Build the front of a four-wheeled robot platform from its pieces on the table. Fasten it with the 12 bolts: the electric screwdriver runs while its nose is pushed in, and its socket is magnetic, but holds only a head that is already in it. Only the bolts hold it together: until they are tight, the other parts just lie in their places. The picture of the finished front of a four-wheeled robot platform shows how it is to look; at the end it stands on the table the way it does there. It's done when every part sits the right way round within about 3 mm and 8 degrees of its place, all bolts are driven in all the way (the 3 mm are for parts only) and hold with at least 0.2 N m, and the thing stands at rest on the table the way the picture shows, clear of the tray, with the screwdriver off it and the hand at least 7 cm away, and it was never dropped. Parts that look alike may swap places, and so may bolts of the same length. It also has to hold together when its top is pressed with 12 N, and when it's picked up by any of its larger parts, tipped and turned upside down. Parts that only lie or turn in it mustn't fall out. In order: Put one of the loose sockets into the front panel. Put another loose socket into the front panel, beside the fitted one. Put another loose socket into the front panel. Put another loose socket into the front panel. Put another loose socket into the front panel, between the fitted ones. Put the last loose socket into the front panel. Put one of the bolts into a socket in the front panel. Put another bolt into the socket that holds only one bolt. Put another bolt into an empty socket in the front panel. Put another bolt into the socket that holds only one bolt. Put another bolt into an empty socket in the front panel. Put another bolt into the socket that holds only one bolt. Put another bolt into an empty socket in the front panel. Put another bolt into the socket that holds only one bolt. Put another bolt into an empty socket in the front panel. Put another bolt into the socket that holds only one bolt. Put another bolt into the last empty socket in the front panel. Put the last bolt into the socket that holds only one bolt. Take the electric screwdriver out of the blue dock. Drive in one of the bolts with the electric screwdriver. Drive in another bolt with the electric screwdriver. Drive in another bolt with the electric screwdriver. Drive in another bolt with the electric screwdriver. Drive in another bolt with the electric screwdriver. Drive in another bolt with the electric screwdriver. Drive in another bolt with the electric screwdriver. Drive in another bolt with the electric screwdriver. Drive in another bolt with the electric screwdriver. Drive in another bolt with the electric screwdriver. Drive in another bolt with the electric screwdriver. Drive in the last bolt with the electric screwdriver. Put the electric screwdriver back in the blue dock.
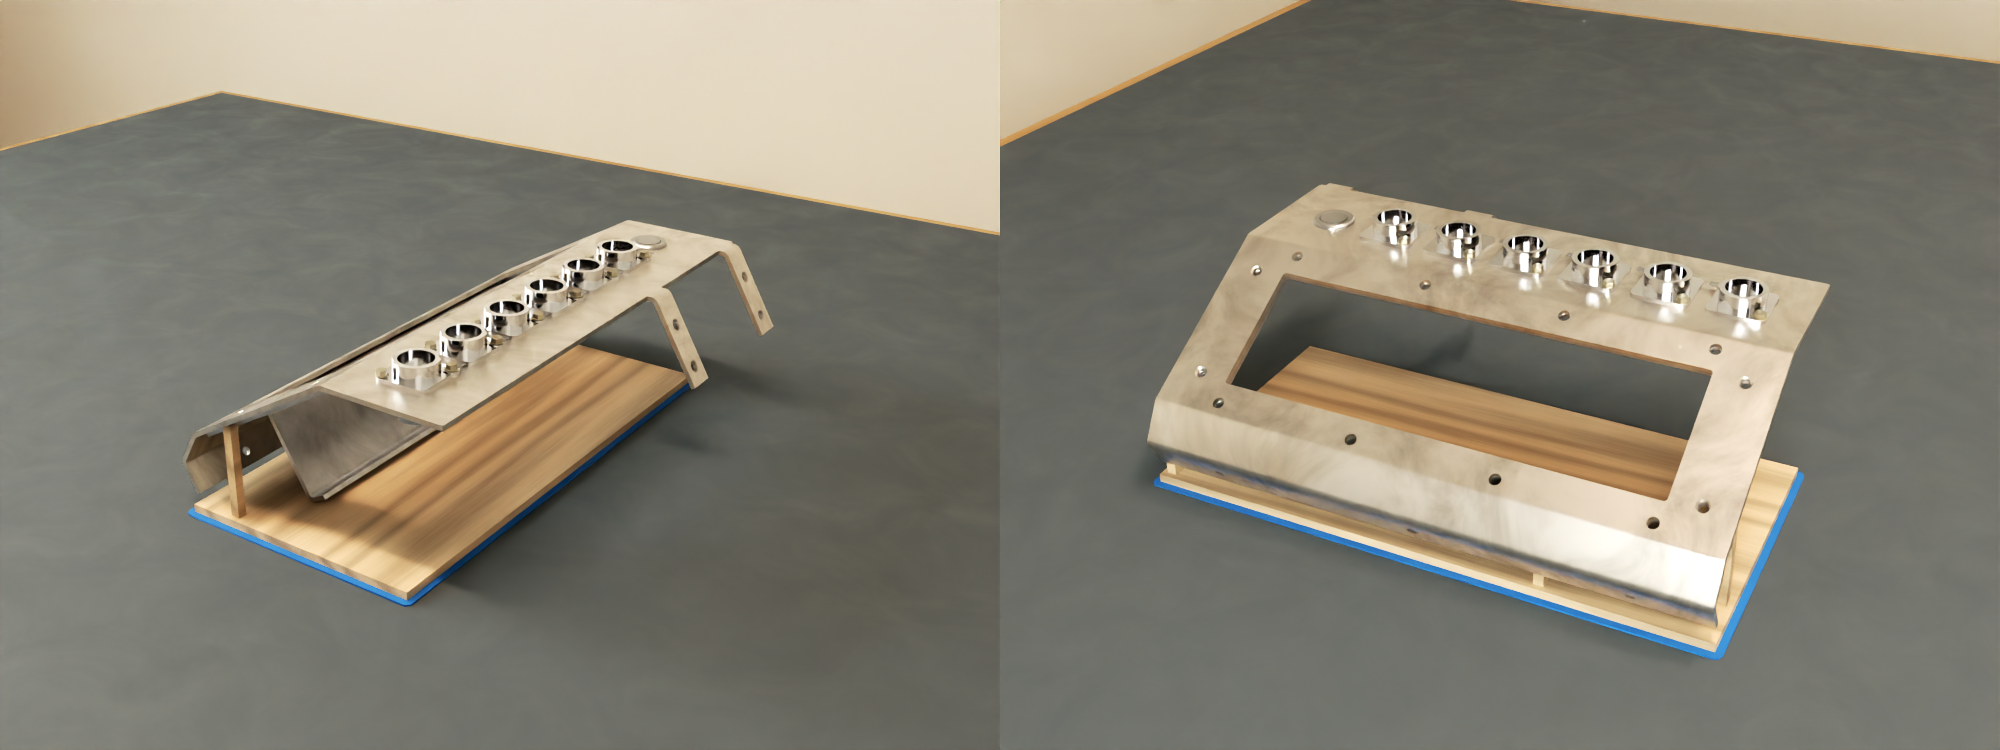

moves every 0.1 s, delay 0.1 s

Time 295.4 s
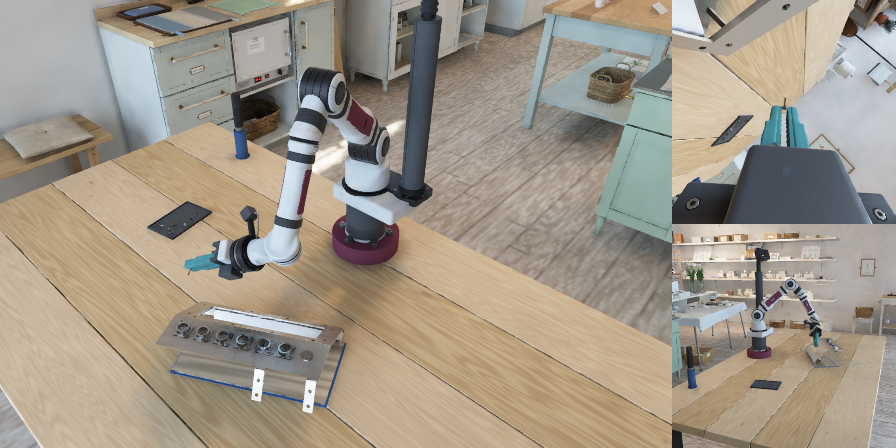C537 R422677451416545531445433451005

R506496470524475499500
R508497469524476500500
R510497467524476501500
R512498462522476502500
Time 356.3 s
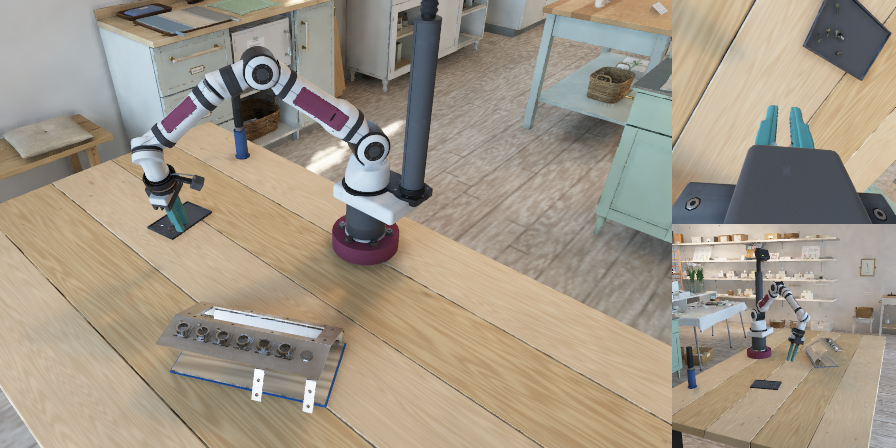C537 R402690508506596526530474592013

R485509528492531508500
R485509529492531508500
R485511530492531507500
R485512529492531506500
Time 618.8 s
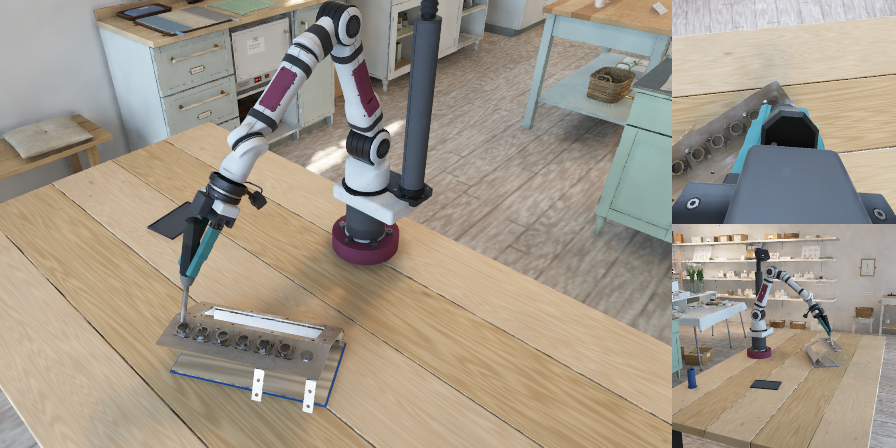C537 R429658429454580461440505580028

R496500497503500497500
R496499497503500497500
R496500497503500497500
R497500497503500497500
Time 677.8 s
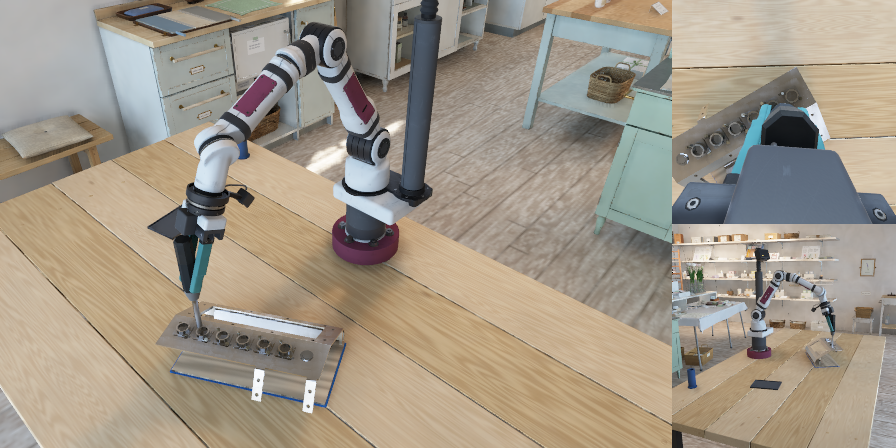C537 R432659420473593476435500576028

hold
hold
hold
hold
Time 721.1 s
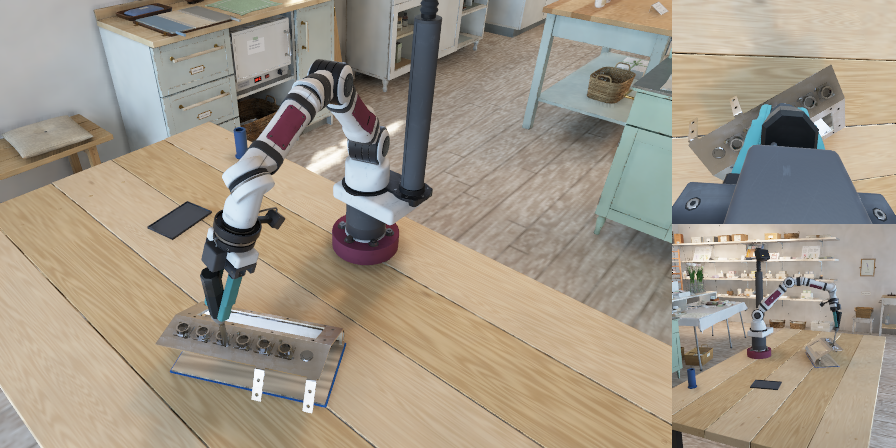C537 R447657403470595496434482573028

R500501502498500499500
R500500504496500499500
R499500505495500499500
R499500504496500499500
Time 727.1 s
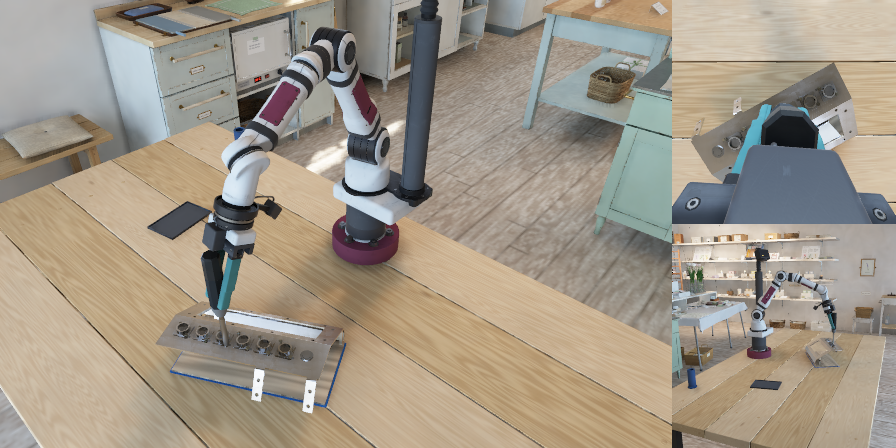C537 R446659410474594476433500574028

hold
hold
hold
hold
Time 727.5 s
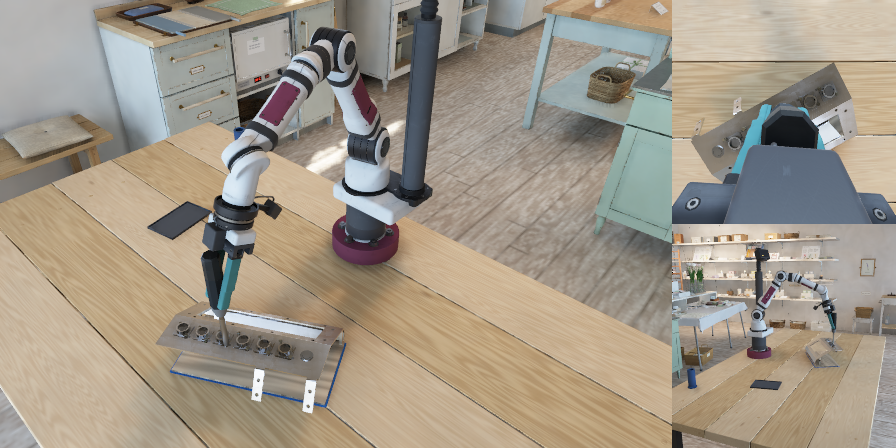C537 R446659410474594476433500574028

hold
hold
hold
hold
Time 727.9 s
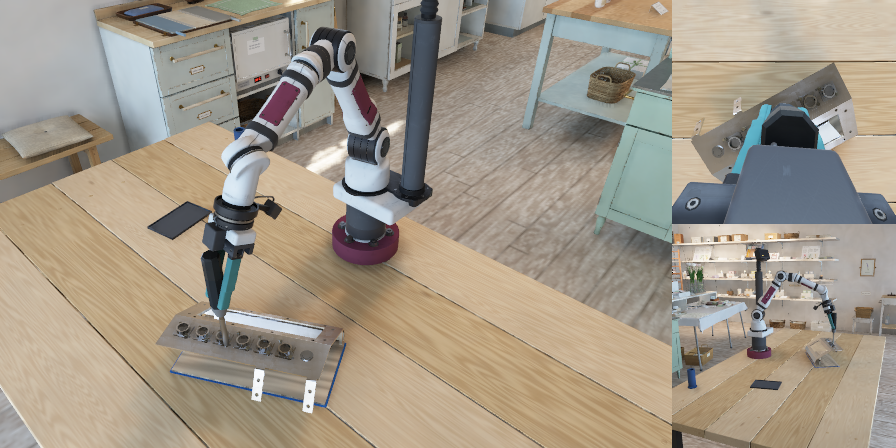C537 R446659410474594476433500574028

hold
hold
hold
hold
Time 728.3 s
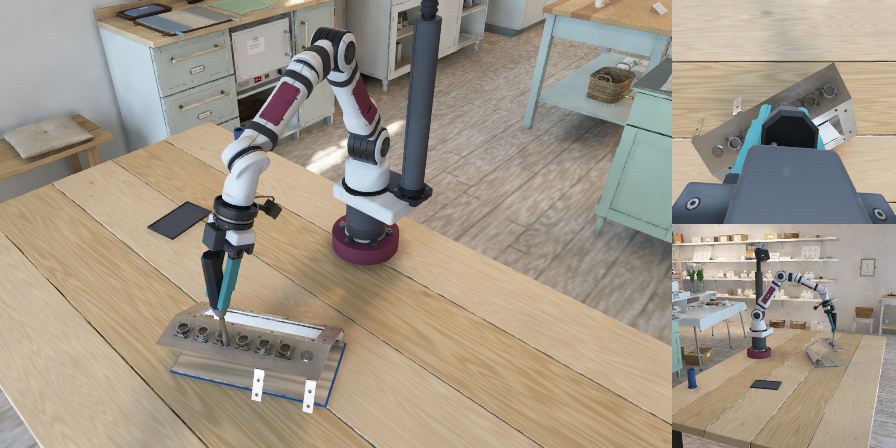C537 R446659410474594476433500574028

hold
hold
hold
hold
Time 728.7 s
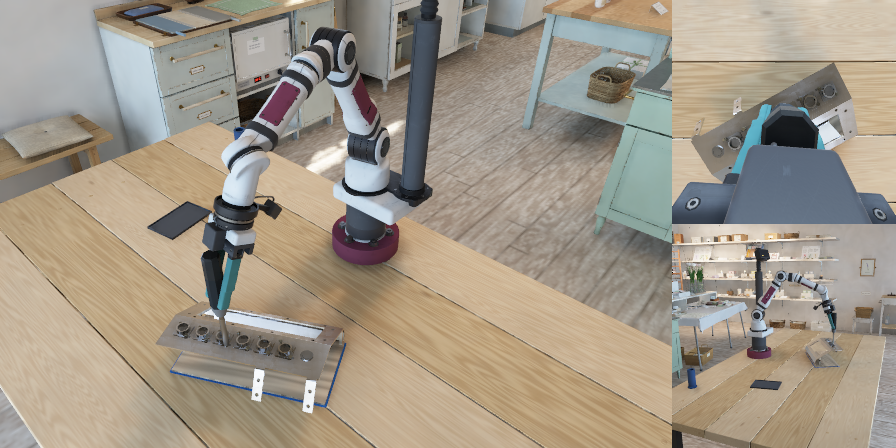C537 R446659410474594476433500574028

hold
hold
hold
hold
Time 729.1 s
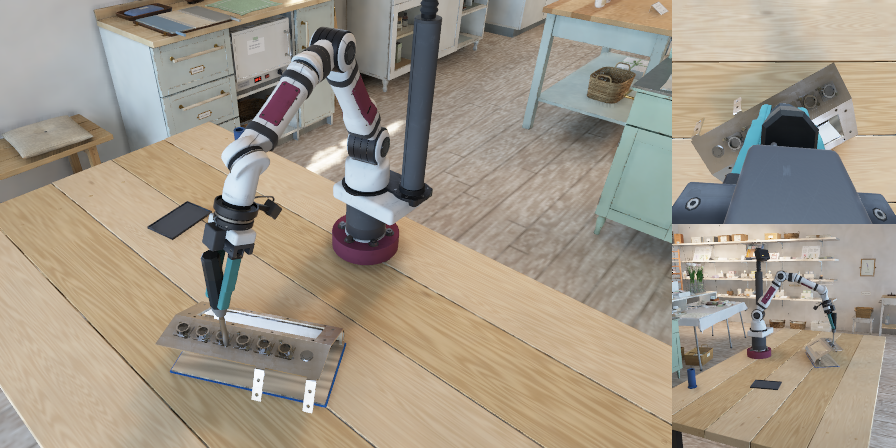C537 R446659410474594476433500574028

hold
hold
hold
hold
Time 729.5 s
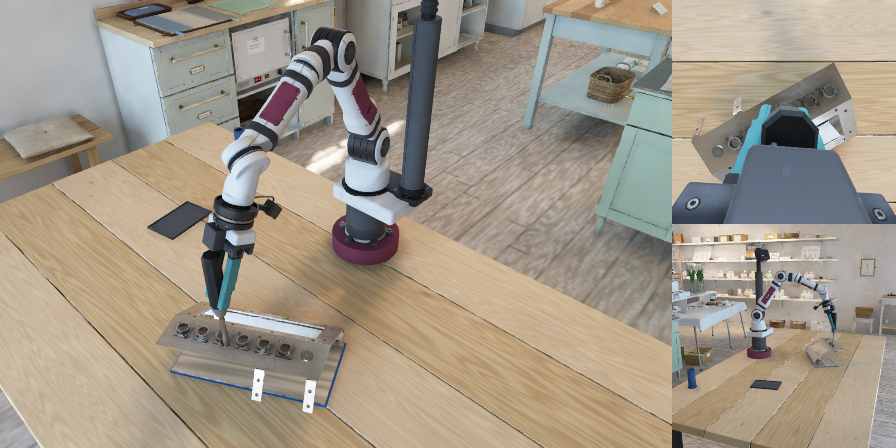C537 R446659410474594476433500574028

hold
hold
hold
hold
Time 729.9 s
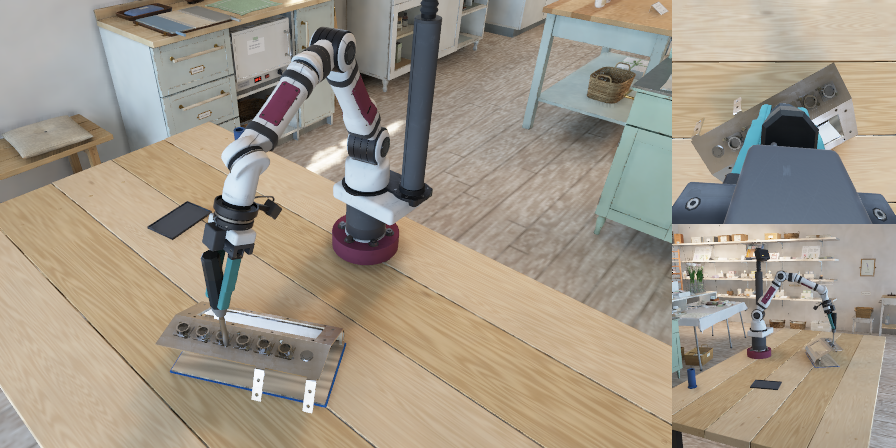C537 R446659410474594476433500574028

hold
hold
hold
hold
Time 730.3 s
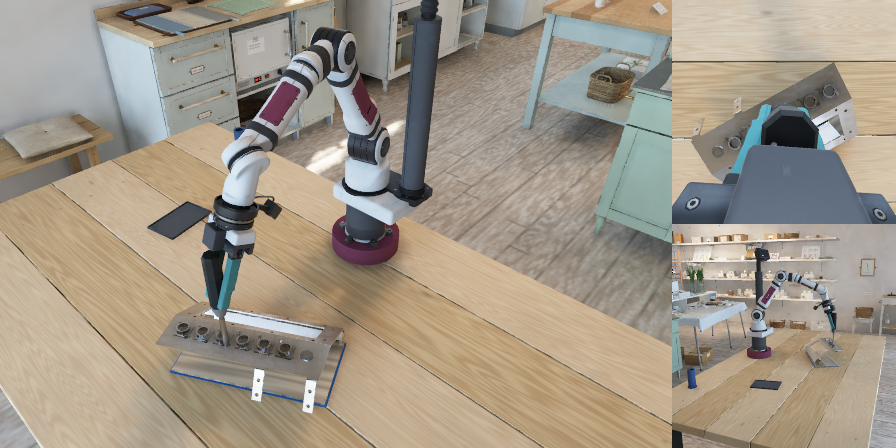C537 R446659410474594476433500574028

hold
hold
hold
hold
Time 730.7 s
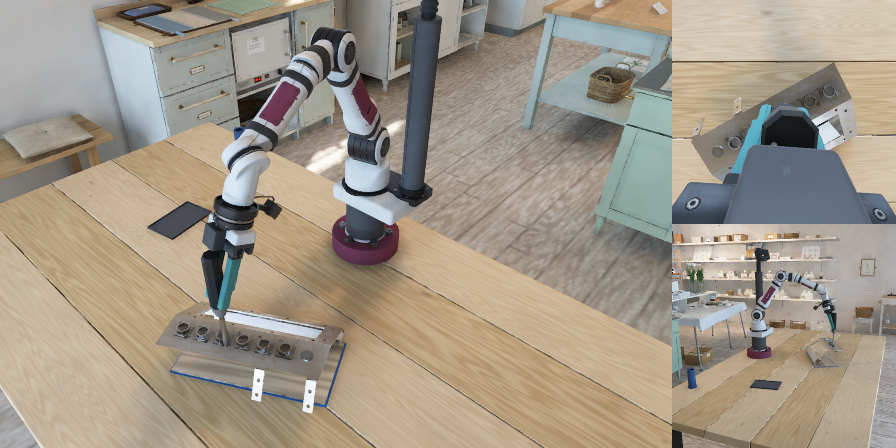C537 R446659410474594476433500574028

hold
hold
hold
hold
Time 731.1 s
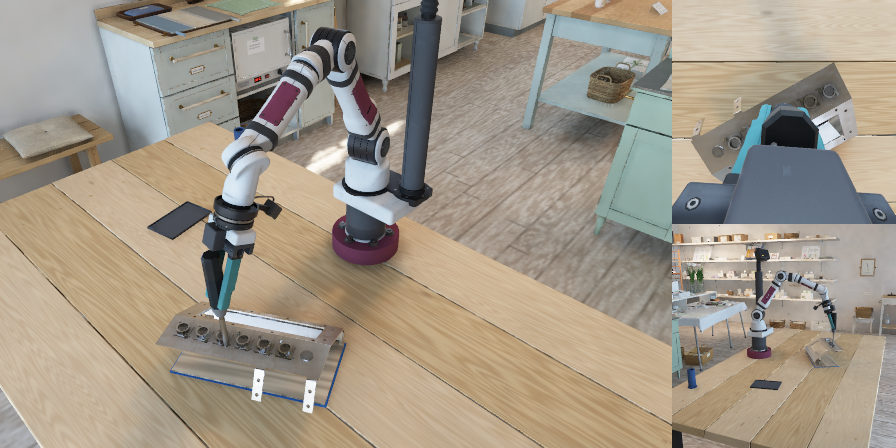C537 R446659410474594476433500574028

hold
hold
hold
hold
hold
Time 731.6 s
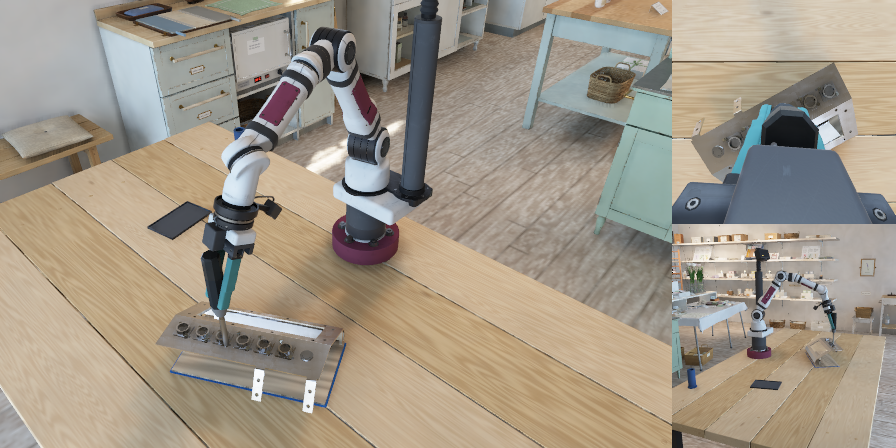C537 R446659410474594476433500574028

hold
hold
hold
hold
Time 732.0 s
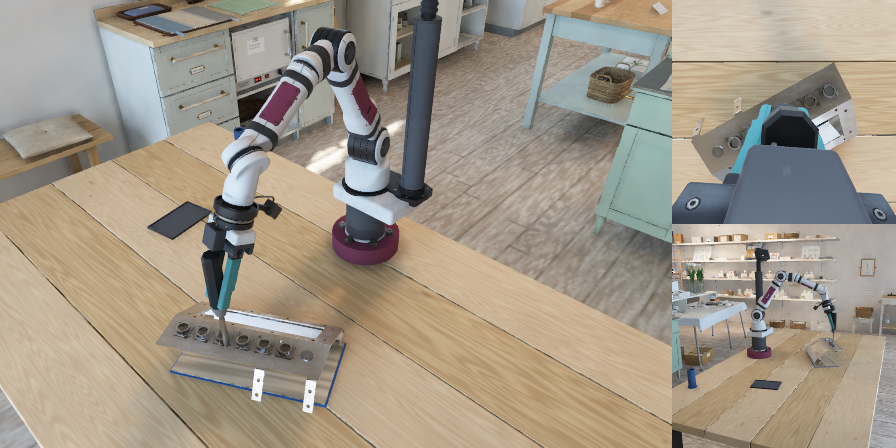C537 R446659410474594476433500574028

hold
hold
hold
hold
hold
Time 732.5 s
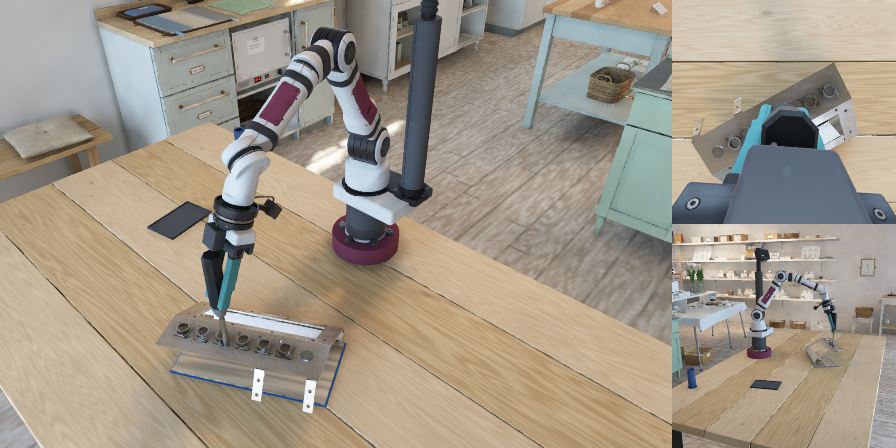C537 R446659410474594476433500574028

hold
hold
hold
hold
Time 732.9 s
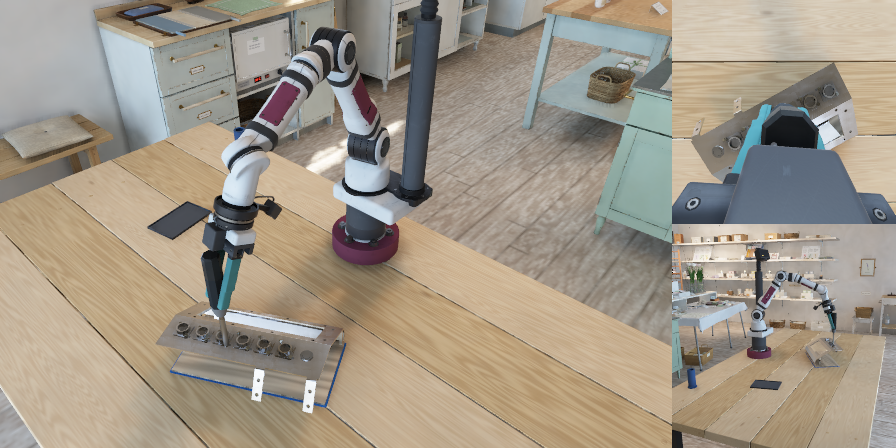C537 R446659410474594476433500574028

hold
hold
hold
hold
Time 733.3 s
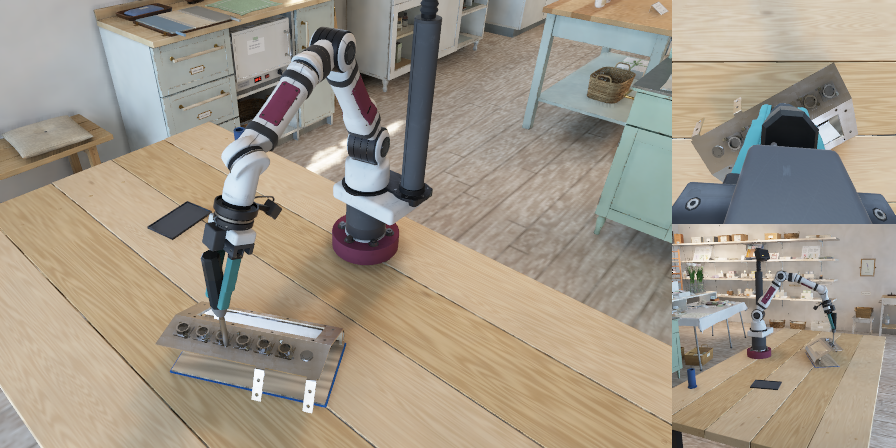C537 R446659410474594476433500574028

hold
hold
hold
hold
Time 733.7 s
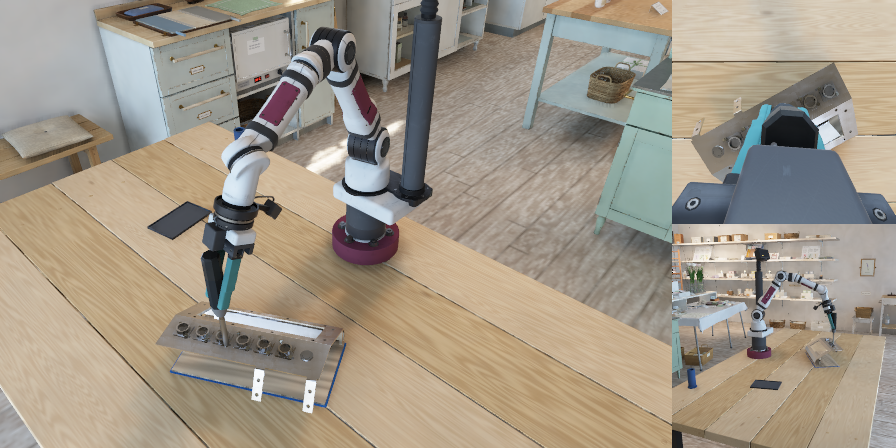C537 R446659410474594476433500574028

hold
hold
hold
hold
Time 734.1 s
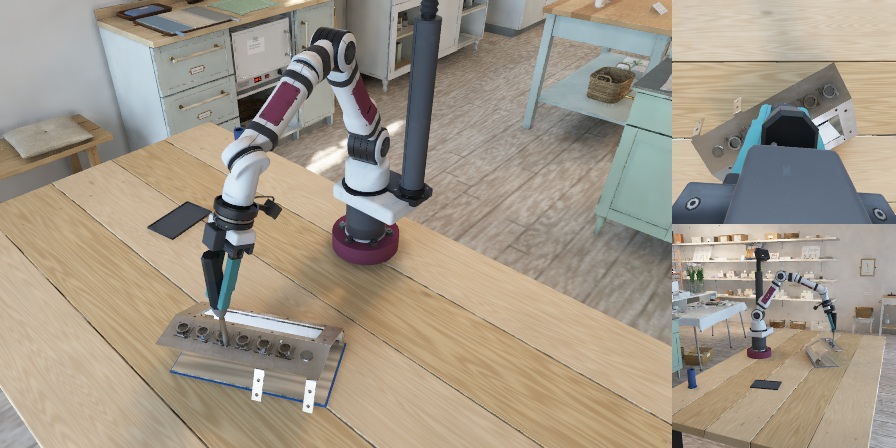C537 R446659410474594476433500574028

hold
hold
R499499501
R499492500
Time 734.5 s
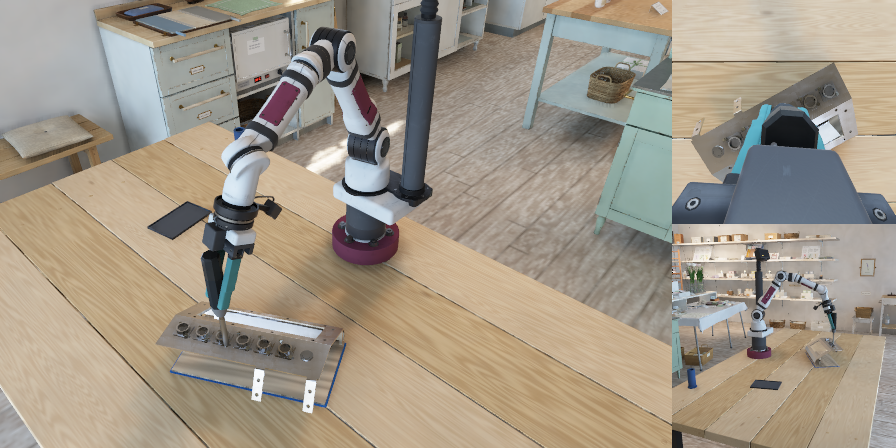C537 R446658410474594476433500574028

R499488504498500499500
R499486510495500496500
R499491515492500494500
R498497517492500493500
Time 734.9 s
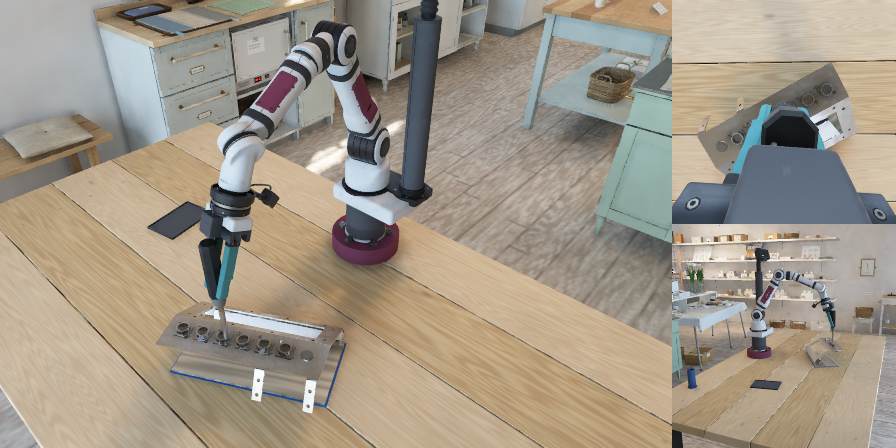C537 R445654413479593470433509574028

R499500518492500493500
R499500516492500493500
R499499515494501494500
R500499514495500495500
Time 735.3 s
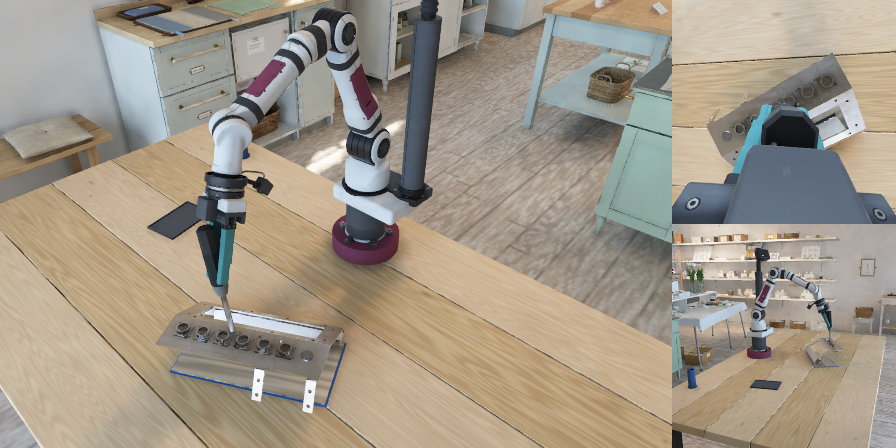C537 R445654420488591459435524572028

R501500511496500497500
hold
hold
hold
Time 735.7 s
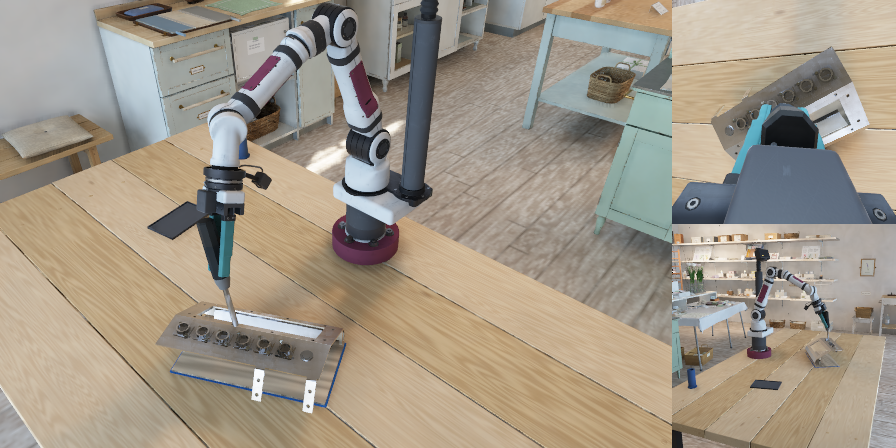C537 R445654422490589456436528571028

hold
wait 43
R500501499
R501503499
R502504499
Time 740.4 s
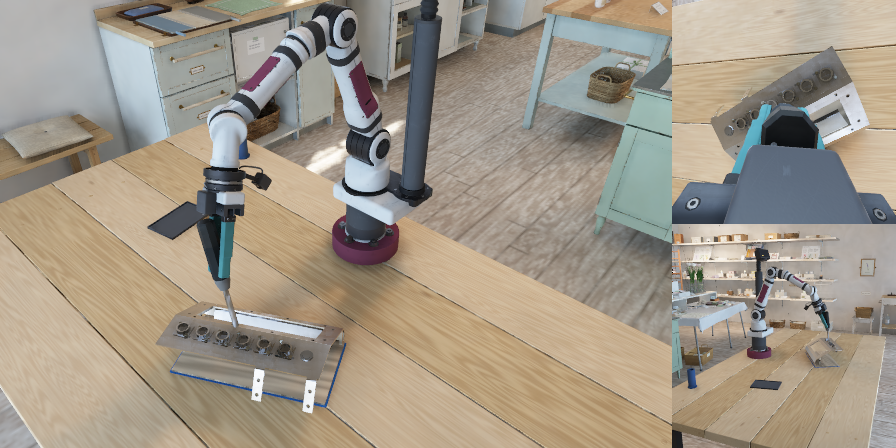C537 R445655422490589456436528571028

R502504499
R502504498
R501503499
R500502499
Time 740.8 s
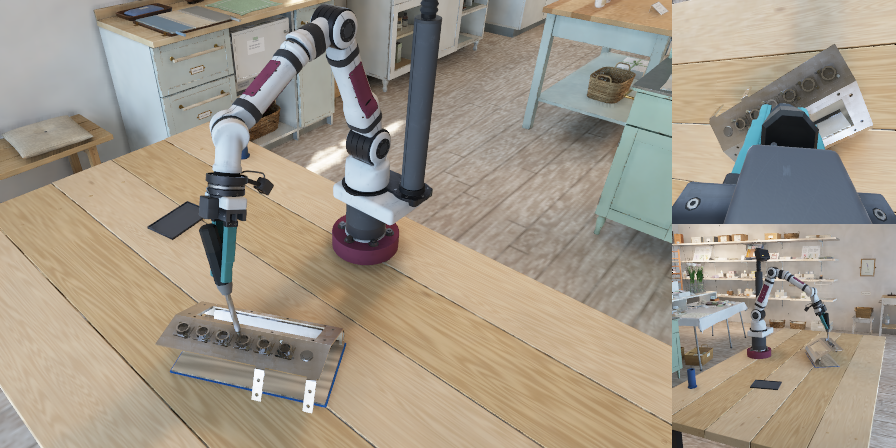C537 R446657422490589456436528571028

R500501500
R500500500
R499500500
R499501501
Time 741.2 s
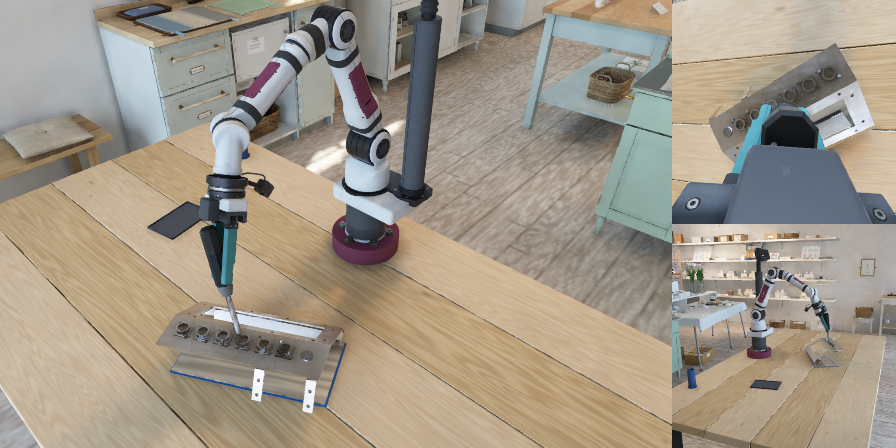C537 R446657421490589456436528571028

R499501502
hold
hold
R501500499
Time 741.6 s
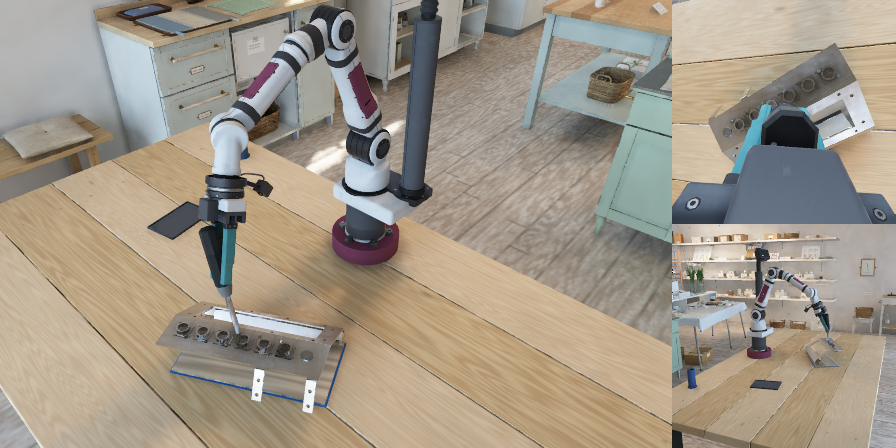C537 R446658422491589456436529571028

R502500497503500502500
R503499496504500503500
R503499496503500503500
R503499496503500502500
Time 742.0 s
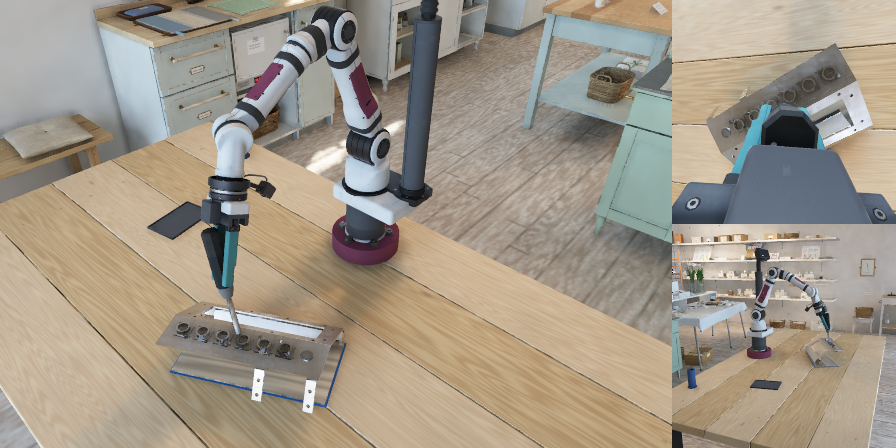C537 R447658420488591459435524572028

R503499496503500502500
R503498496503500503500
R503499496503500503500
R503499496503500502500
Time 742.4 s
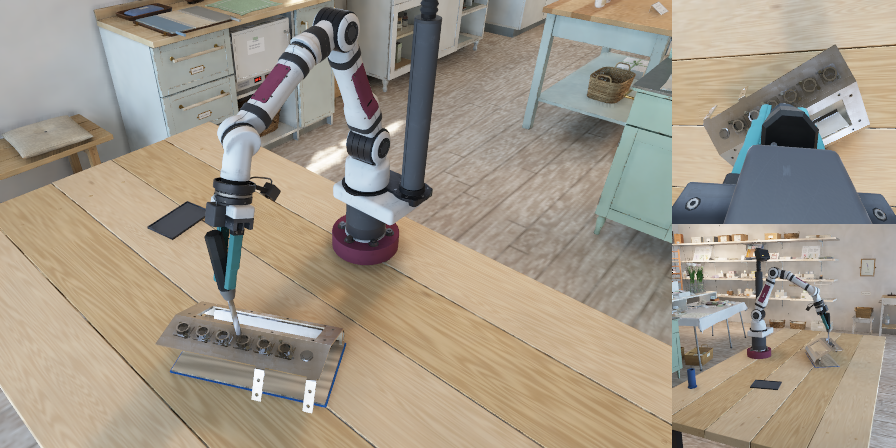C537 R448657419484592464434517573028

R503499496503500502500
R503499495503499502500
R503500495503499502500
R503500496502500502500
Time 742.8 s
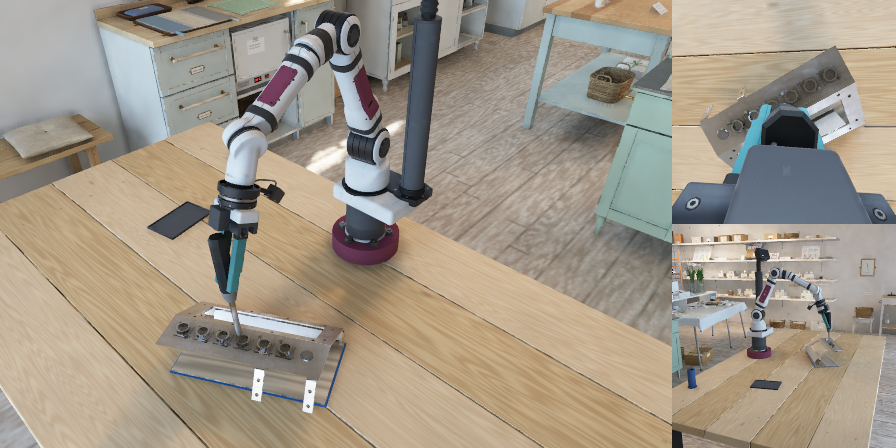C537 R449657417481593469433511574028

R504500496502500503500
R504500496502500503500
R504500496503500502500
R503500496503500502500
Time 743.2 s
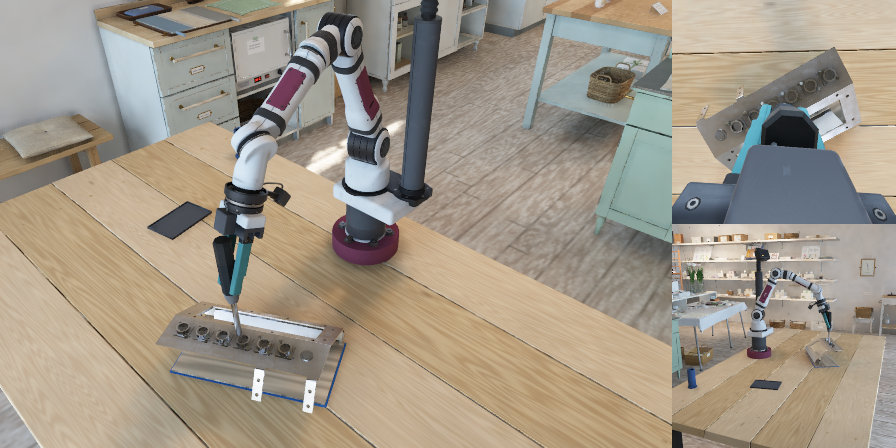C537 R450657416477593473433505574028

R504500496503500502500
hold
R501501499
R500503500
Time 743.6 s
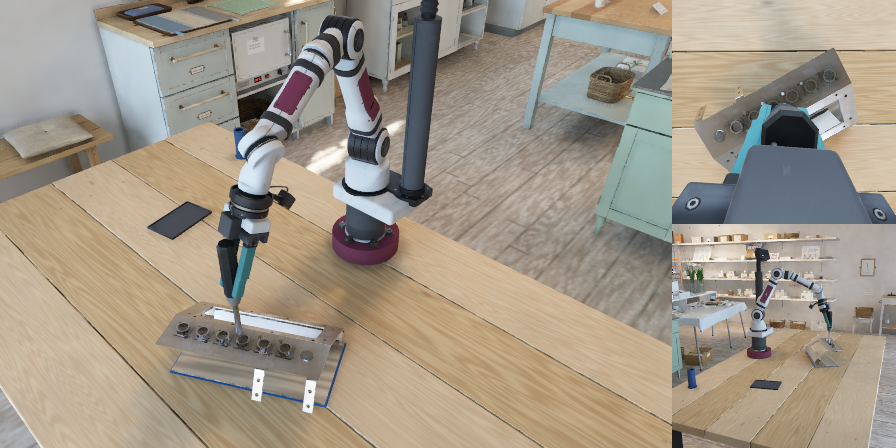C537 R451657415474594476433501574028

R500504501
R500504501
R500504500
R501504500
